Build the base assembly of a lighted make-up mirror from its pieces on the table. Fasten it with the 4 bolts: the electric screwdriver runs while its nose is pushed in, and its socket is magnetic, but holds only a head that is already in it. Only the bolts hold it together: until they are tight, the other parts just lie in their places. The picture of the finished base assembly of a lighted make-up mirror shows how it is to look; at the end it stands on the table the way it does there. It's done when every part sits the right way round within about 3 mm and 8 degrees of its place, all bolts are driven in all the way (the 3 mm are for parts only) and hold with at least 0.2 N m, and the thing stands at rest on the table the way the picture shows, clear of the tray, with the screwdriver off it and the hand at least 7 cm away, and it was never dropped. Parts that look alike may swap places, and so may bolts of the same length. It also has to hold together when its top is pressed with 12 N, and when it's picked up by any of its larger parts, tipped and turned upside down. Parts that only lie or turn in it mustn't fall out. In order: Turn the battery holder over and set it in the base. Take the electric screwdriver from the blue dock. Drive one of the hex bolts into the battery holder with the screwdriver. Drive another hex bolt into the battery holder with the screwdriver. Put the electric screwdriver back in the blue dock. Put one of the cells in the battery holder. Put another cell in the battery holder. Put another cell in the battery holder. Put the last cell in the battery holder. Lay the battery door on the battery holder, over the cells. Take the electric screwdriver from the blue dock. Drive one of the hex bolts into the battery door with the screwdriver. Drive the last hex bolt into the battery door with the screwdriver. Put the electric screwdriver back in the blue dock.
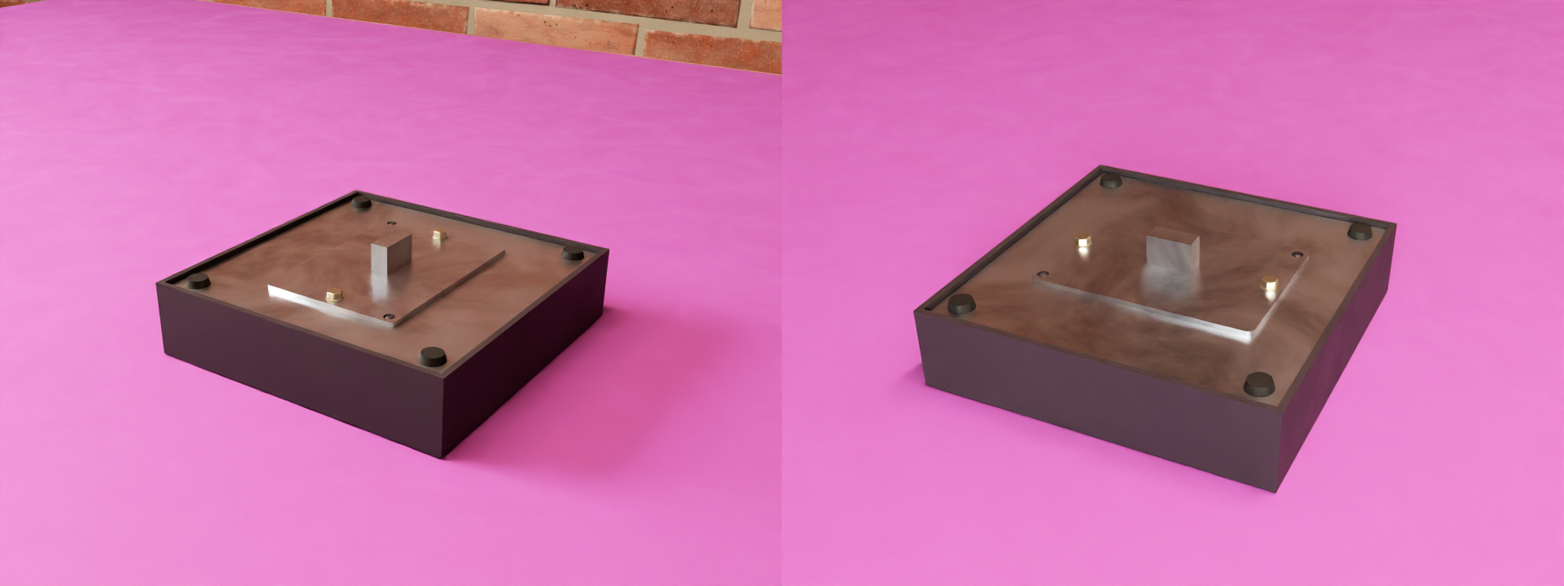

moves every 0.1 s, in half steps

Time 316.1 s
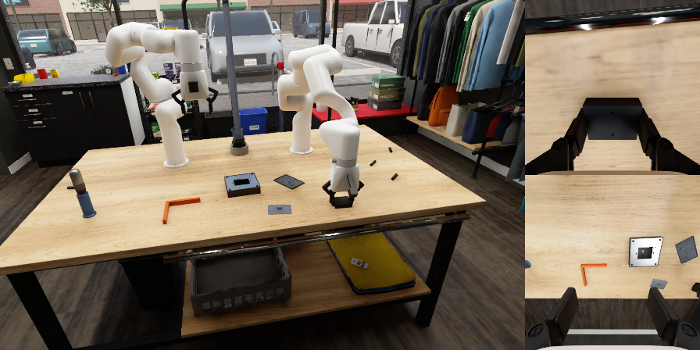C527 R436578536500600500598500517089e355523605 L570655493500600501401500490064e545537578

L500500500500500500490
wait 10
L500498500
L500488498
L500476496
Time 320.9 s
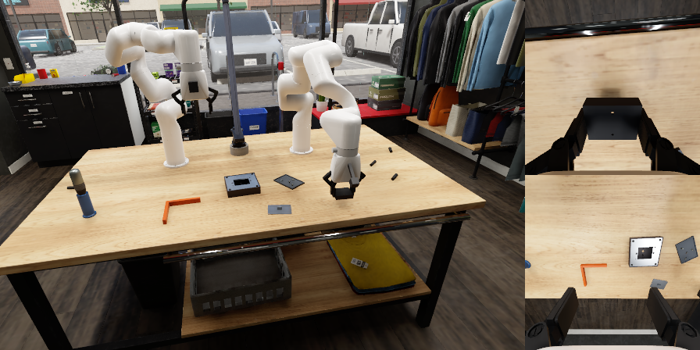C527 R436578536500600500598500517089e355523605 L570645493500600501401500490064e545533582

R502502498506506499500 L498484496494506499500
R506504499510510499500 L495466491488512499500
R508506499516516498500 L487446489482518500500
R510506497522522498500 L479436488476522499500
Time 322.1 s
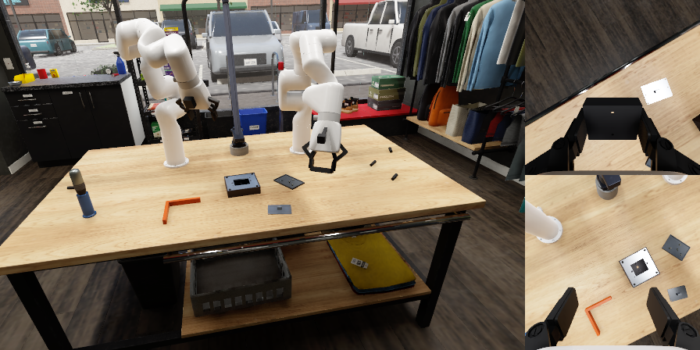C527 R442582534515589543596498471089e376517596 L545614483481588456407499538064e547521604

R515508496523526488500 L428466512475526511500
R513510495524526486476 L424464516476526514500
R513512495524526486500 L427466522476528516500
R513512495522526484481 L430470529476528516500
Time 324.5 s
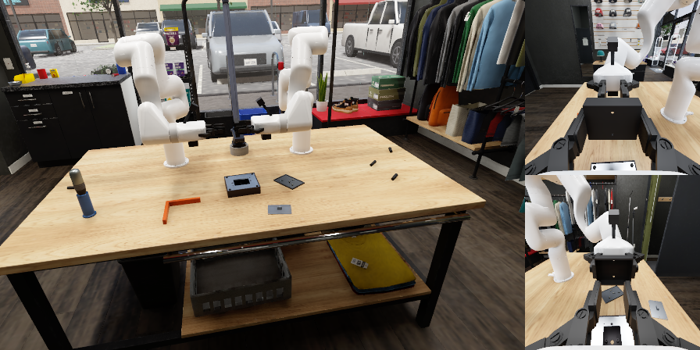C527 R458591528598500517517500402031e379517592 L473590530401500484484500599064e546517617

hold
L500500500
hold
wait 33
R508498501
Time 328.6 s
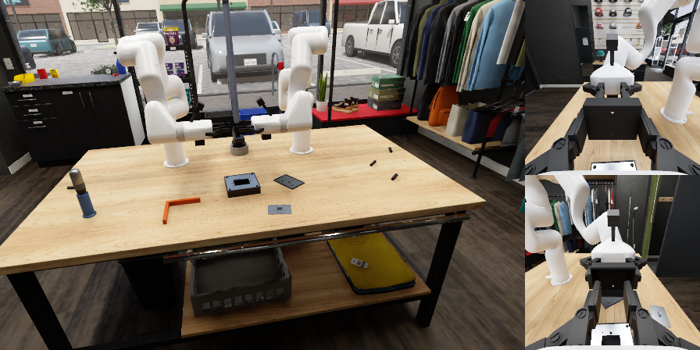C527 R466590528598500518518500402031e380517592 L473590530401501484484500599064e546517617

R528500505
R522500504
R520500504
R516500504
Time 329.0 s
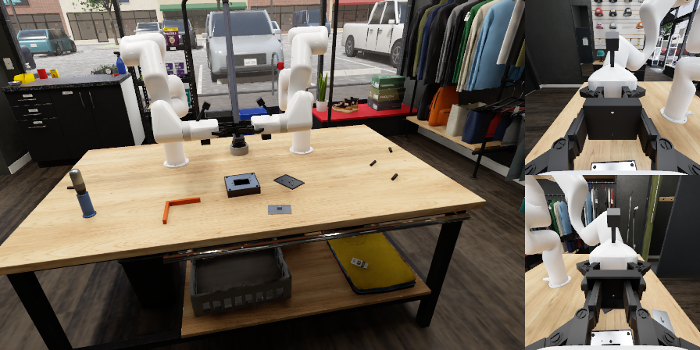C527 R470590529598500518518500402031e382517592 L473590530401501484484500599064e546517617

R508500501
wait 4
R500500500500500500517
hold
hold
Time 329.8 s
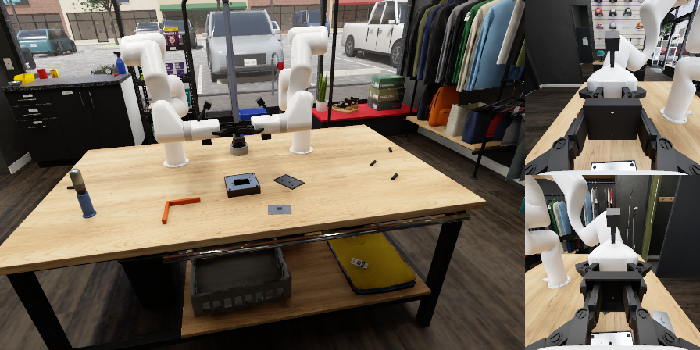C527 R471590529598500517517500402032e382517592 L473590530401501484484500599064e546517617

hold
hold
hold
hold
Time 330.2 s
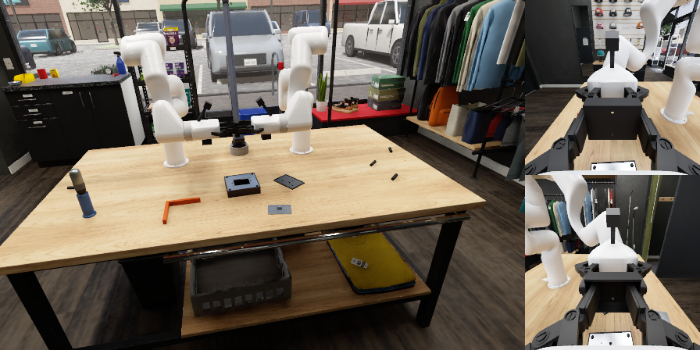C527 R471590529598500517517499402044e382517592 L473590530401501484484500599064e546517617

hold
hold
hold
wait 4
L502500500500500500518
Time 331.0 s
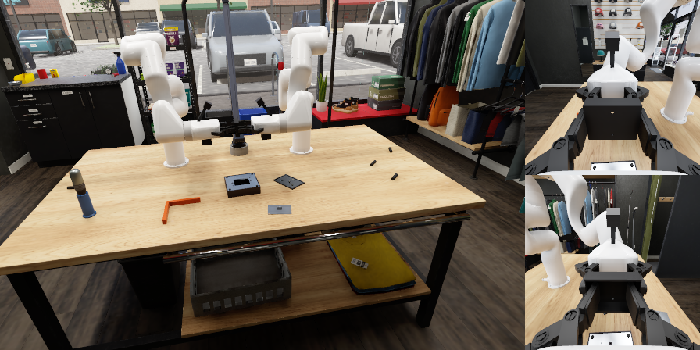C527 R471590529598500517517499402044e382517592 L473590530401501484484500599064e546517617

hold
hold
hold
hold
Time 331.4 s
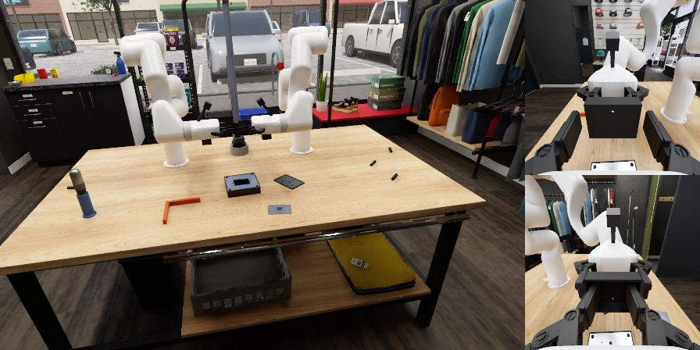C527 R471590529598500517517500402044e382517592 L473590530401501483483500599082e546517617

hold
hold
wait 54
R498500500
R484500496 L514500504
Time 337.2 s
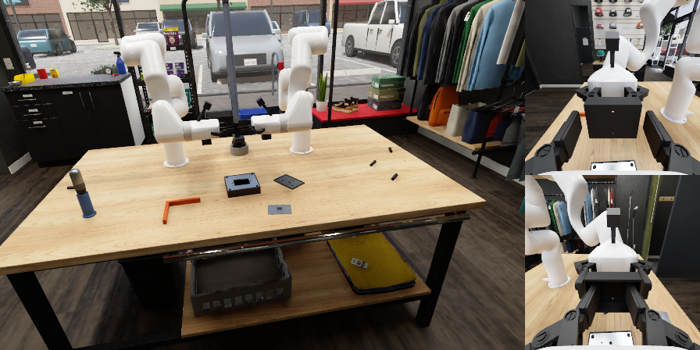C527 R471590529598500518518500402044e382517592 L473590530401501484484500599082e546517617

R468500495 L532500505
R457500491500502500500e475502505 L547502507
R457502491500504502500 L553504514500502496500
R473508493501510510500 L559510514503500488500
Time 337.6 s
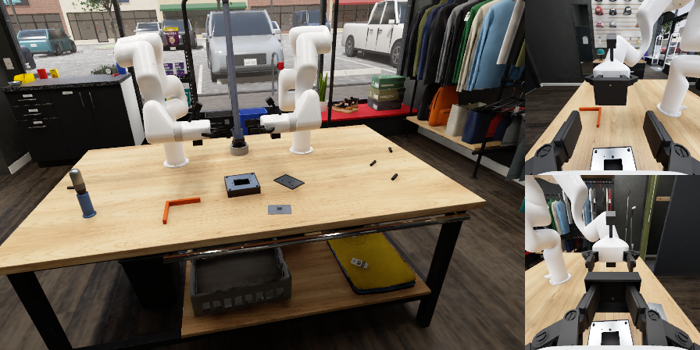C527 R462590527599502515515500401044e377517593 L484591532401503483483500599082e547517620

R494520497502516518500 L563516513504500478500
R510526501501522524500 L561524513505502470500
R514528502503526526500 L563528515506502464500
R516528502503528528500 L559534512506500462500
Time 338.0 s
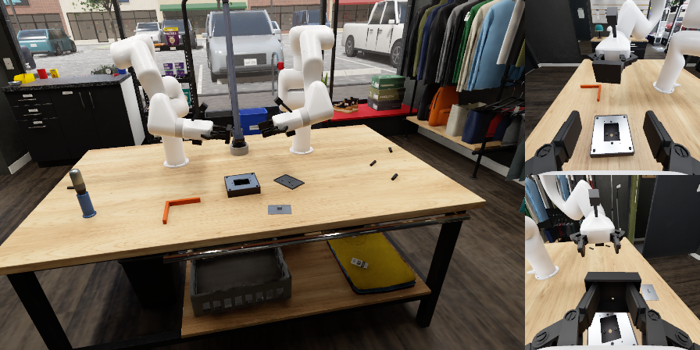C527 R464596527598519498498503400044e366519601 L498597536405526484484500599082e549516629

R516530504503528528500 L559538509504500462477
R512530499503528526500 L555544510506502464500
R514530502505526527500 L555544508506500464460
R516532504509526527500 L555548510506500462460
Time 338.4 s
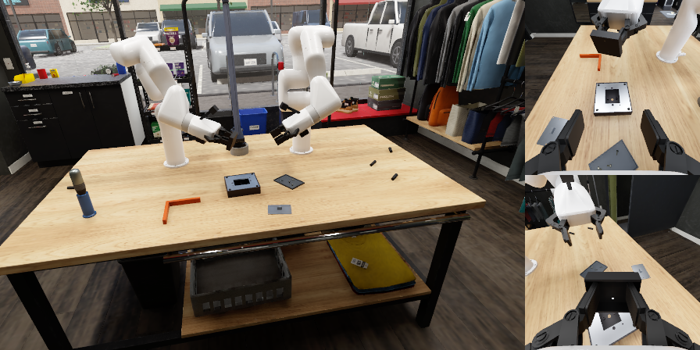C527 R466602527590538481478504403044e362520605 L510606538415551486483500599071e548517634

R514532504509528527500 L551550510506502462460
R513532507511528527500 L551552512506500462460
R511532507511526525500 L549552515506500462460
R511532505512526523500 L545554515506500462462
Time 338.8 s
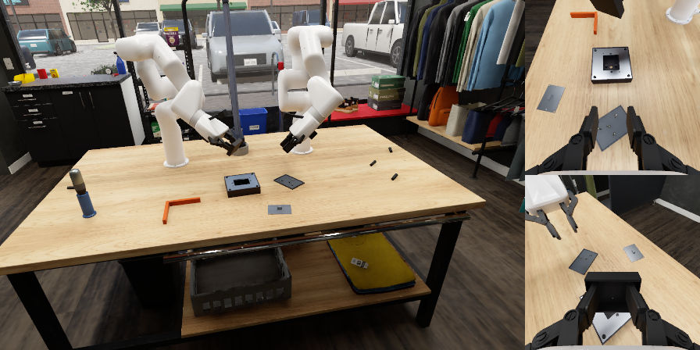C527 R469609528576556467458505410044e369518604 L522618541432572489483500599035e547517636

R510534505514528524500 L545556511506500462500
R510532503516526522500 L544556507506500462500
R510532503518526522500 L546558505506500462500
R508528501514522518500 L536552504505500468500
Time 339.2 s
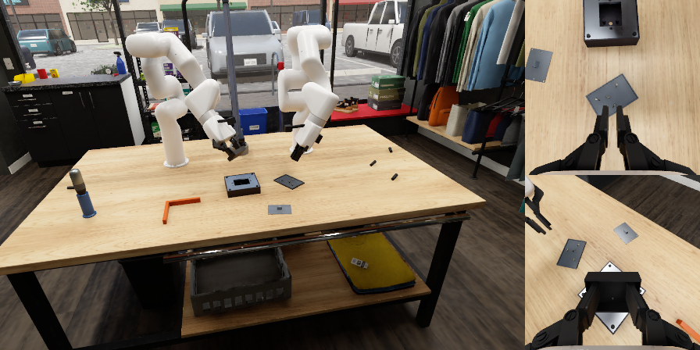C527 R470616529559571462440507420044e381517600 L532630542453588492483500599010e546517634

R506522501511516513500 L526540503505500476500
R504520502511514511500e521502470 L522534504504500478500
R504516500511514509500e516504462 L519532506504500480500
R504516498511514509500e518504460 L516530504502500482500
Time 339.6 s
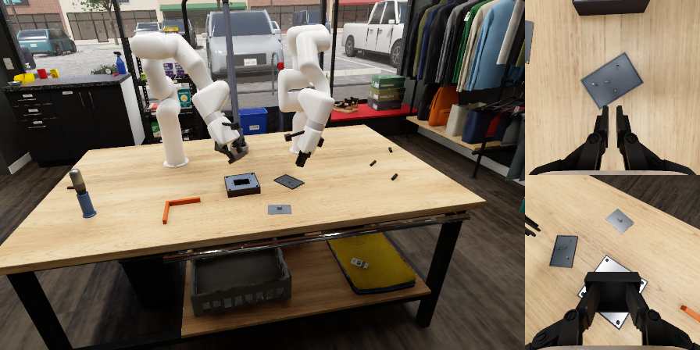C527 R471620529549578462431508428044e387517594 L537637543467594495483499599010e546516630

R504518502511514509500 L514530504502500484500
R504516502509512509500 L512528503502500484500
R504516502511512509500 L510528505502500484500
R504520502515518510500e514516431 L510526501502500486500
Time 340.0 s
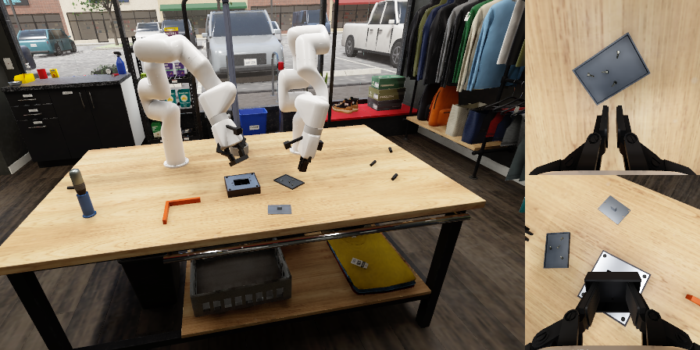C527 R472624529540584464423509436044e392518586 L539643543478598496484500599010e546516626

R504528502519522514500 L512526501503500488500
R506532505523524515500 L508516501501500492500
R504534504525526513500
R502534502525528511500e523550416
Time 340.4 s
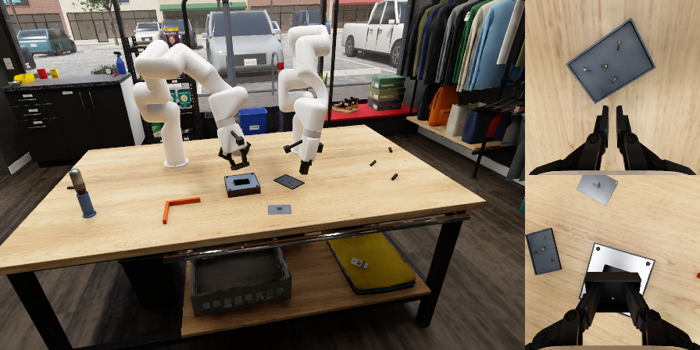C527 R473631530525593473412511454044e396526566 L541646544483598497483500599010e546517622

R504532502523526511500
R504530502523524509500
R504528504523522509500
R500522502519520508500
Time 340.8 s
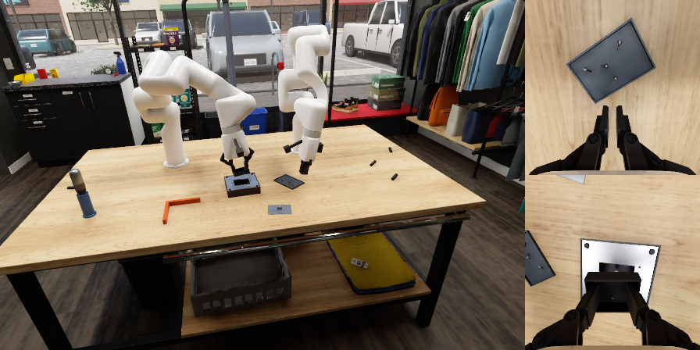C527 R473637530515598486404511472044e401536552 L541646544483599497483500599010e546517622

R502514502511514505500e509530473
R502506502506506501500
R500502502502502500500
hold
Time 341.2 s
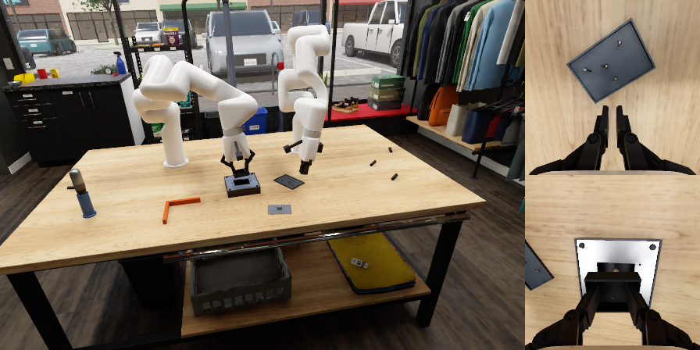C527 R473638531513599489403510477044e402540549 L541646544483598497483500599010e546517622

R500500500
hold
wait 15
R502508498
R504518498e502516486
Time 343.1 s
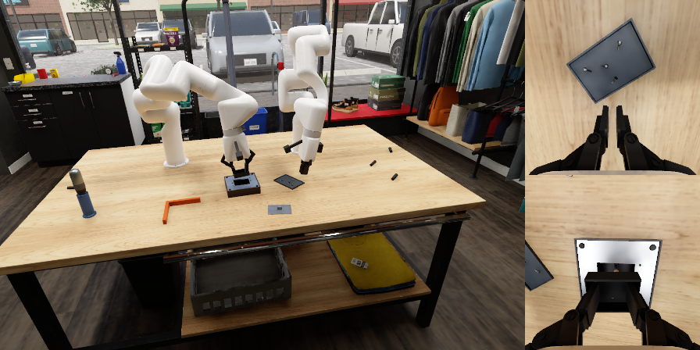C527 R473639531513599489403510477044e402541549 L540646544483598497483500599010e546517622

R502526498
R502524498e500520484
R502516500
hold
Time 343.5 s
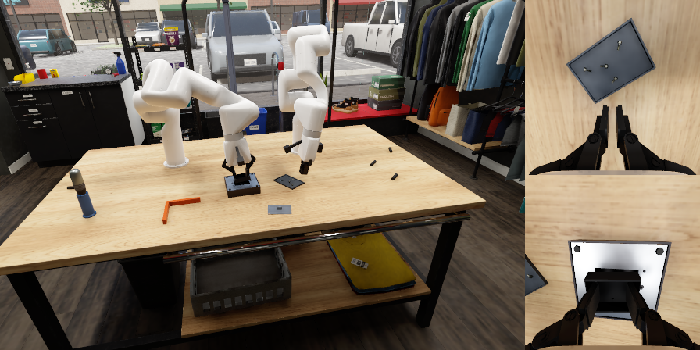C527 R474644530513599489403510478044e403545545 L540646544483598497483500599010e546517622

hold
hold
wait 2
R500504500502500498500
R498508498
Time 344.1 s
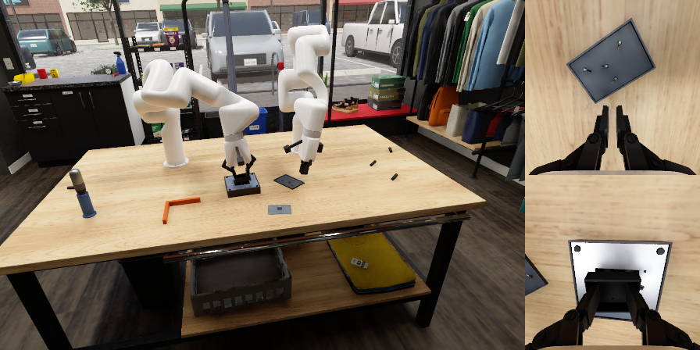C527 R474644530513599490403511477044e402545545 L540646544483598497483500599010e546517622

R496512498500500500500
R498510500
R498506502
R496502504
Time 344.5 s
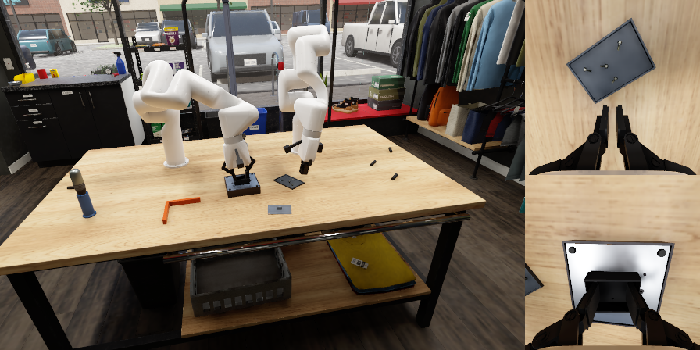C527 R473646530513599490403511477044e402545545 L540646544483598497483500599010e546517622

R496500504
R496500502502500502500
R498504500505500507500e504524482
R500508500509500511500e506556462
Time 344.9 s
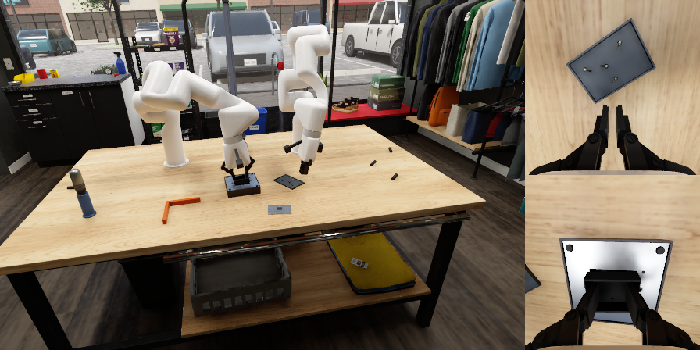C527 R473646531511599491403509477044e402547543 L541646544483598497483500599010e546517622

R502510500511500513500e508586449
R502512500510498515500e508612445
R502512498509500513500e509616453
R502512498e507578475
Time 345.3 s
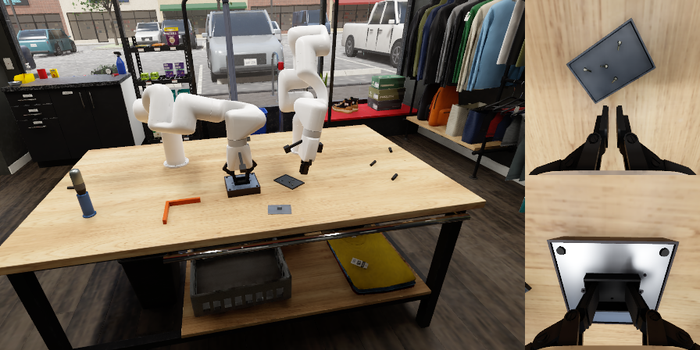C527 R473648530501600499403501478044e404568532 L540646544483599497483500599010e546517622

R502510498502500502500
R502510500
R500510498e502514496
R500510500
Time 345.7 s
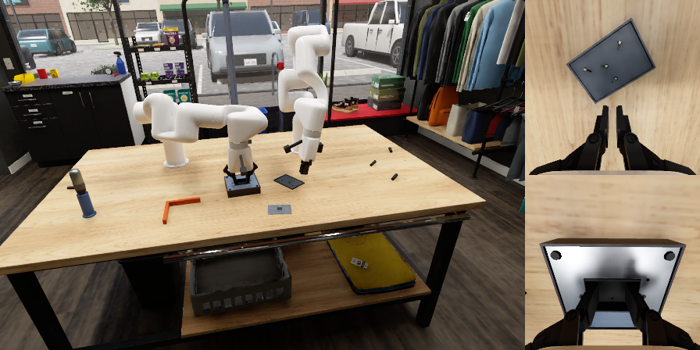C527 R473651530500600500403500478044e404574531 L541646544483598497483500599010e546517622

R502506500
hold
hold
hold
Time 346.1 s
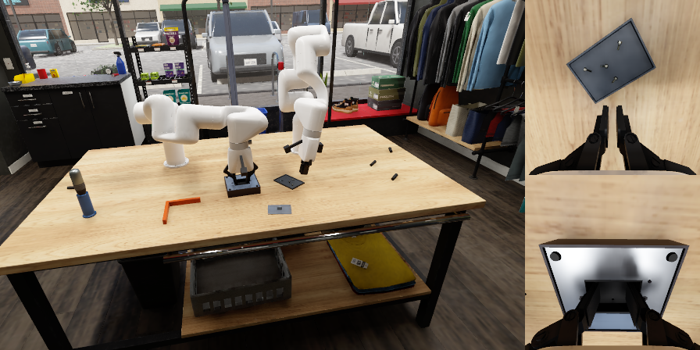C527 R473651530501600499402500478045e404574531 L540646544483598497483500599010e546517622

hold
hold
hold
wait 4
R498504500
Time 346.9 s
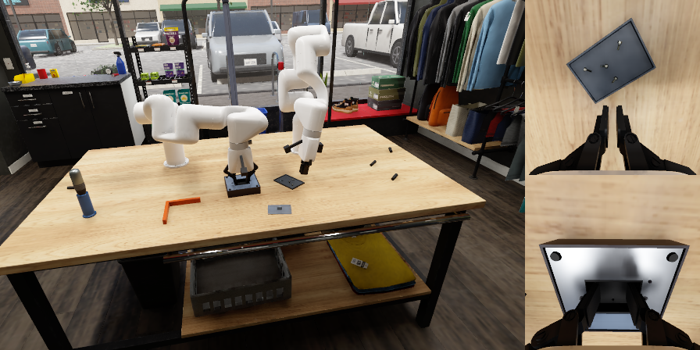C527 R474651530501600499402500478044e404574531 L541646544483598497483500599010e546517622

R498504500500500500490
R498504500500500500490
R500504500500500500490
hold
